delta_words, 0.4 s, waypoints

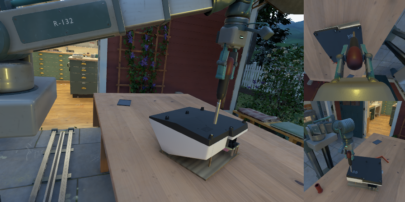R 234 45 560, -1 100 0, -82 0 -57, 33. Base. Camera 1163, 3 26 96, 100 -10 0

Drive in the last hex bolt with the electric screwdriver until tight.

R left 22 near 18 tipaway 0 close 18 B500500500
